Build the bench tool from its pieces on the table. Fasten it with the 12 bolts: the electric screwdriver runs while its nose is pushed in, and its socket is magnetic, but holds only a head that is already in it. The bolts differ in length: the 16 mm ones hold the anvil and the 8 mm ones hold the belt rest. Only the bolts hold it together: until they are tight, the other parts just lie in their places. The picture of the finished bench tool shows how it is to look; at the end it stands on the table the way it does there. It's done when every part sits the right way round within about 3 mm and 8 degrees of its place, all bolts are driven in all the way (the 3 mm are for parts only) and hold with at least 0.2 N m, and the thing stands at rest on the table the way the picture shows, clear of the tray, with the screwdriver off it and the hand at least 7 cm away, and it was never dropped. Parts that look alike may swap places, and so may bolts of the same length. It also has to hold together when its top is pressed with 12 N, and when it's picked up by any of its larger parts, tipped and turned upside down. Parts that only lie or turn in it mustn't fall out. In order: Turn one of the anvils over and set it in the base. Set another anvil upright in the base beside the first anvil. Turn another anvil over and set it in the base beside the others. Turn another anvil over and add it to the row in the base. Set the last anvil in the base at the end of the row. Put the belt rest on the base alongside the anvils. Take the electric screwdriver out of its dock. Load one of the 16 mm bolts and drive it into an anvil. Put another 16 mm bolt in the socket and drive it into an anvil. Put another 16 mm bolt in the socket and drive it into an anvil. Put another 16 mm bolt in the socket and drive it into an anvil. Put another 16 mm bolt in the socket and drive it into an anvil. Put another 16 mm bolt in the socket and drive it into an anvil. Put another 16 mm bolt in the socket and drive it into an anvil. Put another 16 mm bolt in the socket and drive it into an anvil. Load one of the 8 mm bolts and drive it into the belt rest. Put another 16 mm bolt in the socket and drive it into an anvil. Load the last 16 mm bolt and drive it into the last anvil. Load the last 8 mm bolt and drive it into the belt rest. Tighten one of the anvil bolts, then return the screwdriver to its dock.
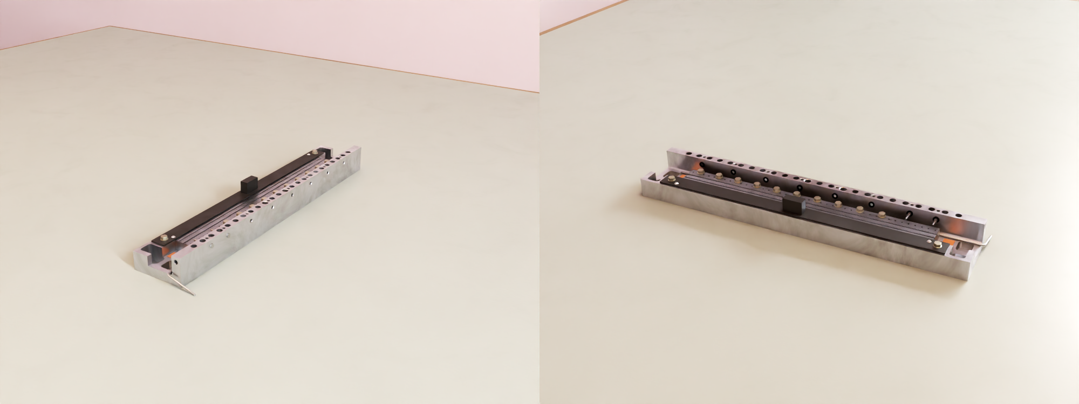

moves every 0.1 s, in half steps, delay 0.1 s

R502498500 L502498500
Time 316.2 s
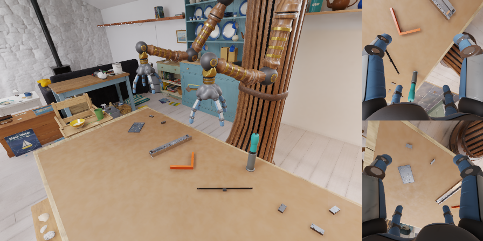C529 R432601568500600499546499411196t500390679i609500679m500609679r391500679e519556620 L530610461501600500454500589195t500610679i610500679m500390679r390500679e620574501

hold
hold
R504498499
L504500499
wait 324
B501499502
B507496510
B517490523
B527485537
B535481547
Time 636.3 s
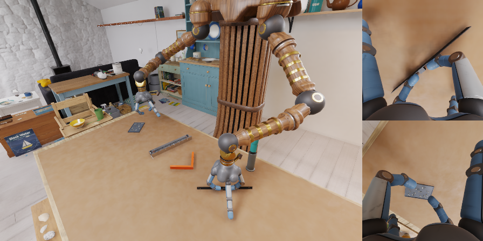C529 R423646555500600500434500425048t500466663i644500659m500534663r360500663e454563654 L540678394500600500600500494035t500527663i646500657m500473663r354500658e637584427

L504488509
L502484508
L502482508
L501484506
L501492504
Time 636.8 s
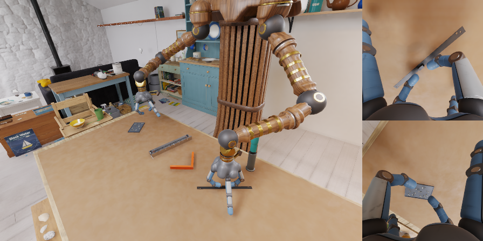C529 R423646555500600500434500425048t500466663i644500659m500534663r360500663e454563654 L540675397500600500600500494035t500527663i646500657m500473663r354500658e639584427

hold
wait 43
Lt500498500m500502500
L502500502t500498499i499500501m500504498r501500500
L501502504t500495497i496500504m500508495r504500503e497496497
L501508504t500493496i493500506m500512493r507500506
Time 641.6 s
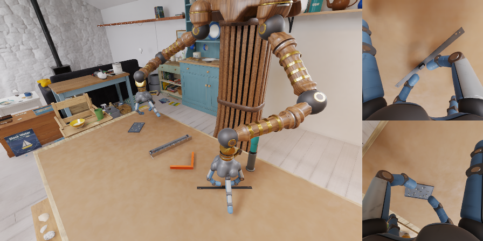C529 R423646555500600500434500425048t500466663i644500659m500534663r360500663e454563654 L540674397500600500600500494032t500526663i646500657m500474663r355500658e639584427

L501512504t500493496i491500508m500511494r508500506
L503516503t500502503i504500496m500495504r496500497
L502514502t500505504i505500496
L502508502i508500493
hold
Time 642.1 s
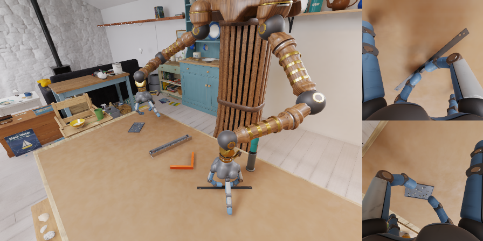C529 R423646555500600500434500425048t500466663i644500659m500534663r360500663e454563654 L540678398500600500600500494024t500523662i642500661m500479661r356500659e638585427

Li502500498
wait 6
Lt500499500m500501500
Lt500495500m500505500
hold
Lt500495500m500505500
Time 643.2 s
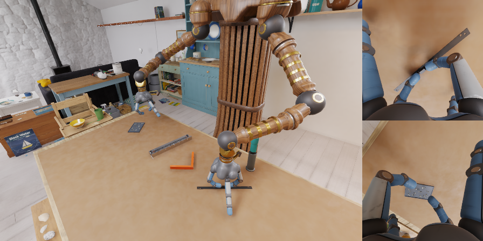C529 R423646555500600500434500425048t500466663i644500659m500534663r360500663e454563654 L540678398500600500600500494024t500522663i646500658m500478663r354500658e638585427

Lt500495500m500505500
Lt500495500m500505500
Lt500495500m500505500
Lt500499500m500501500
L502500500t500498498i498500502m500503497r501500501
Lt500497497i493500506m500505495r505500504
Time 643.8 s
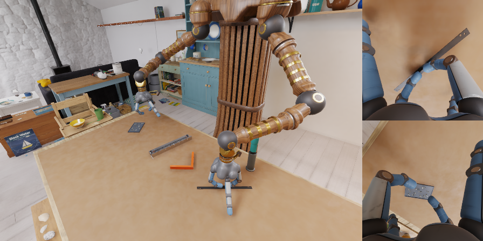C529 R423646555500600500434500425048t500466663i644500659m500534663r360500663e454563654 L540678398500600500600500494013t500516664i646500658m500483664r354500658e638585427

Lm500505496r508500507
Li492500506m500506497r508500506
Li492500506m500505498r508500506
Li492500506
Li492500505r507500505
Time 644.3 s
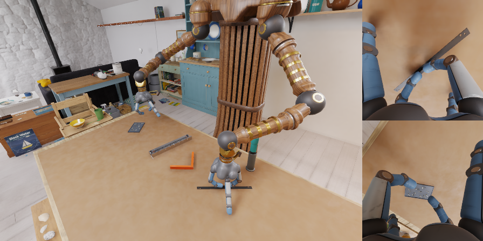C529 R423646555500600500434500425048t500466663i644500659m500534663r360500663e454563654 L540678398500600500600500494011t500515663i636500665m500484662r364500666e638585427

Lt500497498i494500504r506500504
Li496500502r505500503
Li496500502r503500502
Lr503500502
Li498500501r503500502
Lr502500501
Lr501500500
